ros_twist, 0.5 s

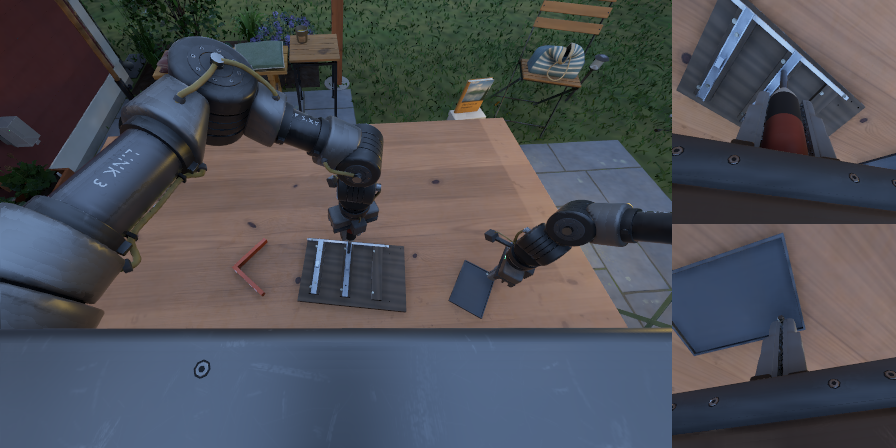R 363 -460 35, 0 0 -100, 82 -57 0, 2. L 440 -40 152, 1 1 -100, 34 -94 -1, 31. Base. Head 0 60. Camera 117 0 762, 50 0 -87, 0 -100 0

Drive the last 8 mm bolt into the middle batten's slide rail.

right_twist: {linear: {x: 0.000, y: 0.000, z: 0.000}, angular: {x: 0.00, y: 0.00, z: 0.00}}
right_gripper: {position: 0.000}
left_twist: {linear: {x: 0.000, y: 0.000, z: 0.000}, angular: {x: 0.00, y: 0.00, z: 0.00}}
left_gripper: {position: 0.010}
cmd_vel: {linear: {x: 0.000, y: 0.000}, angular: {z: 0.000}}
head: {pan: 0.00, tilt: 0.00}
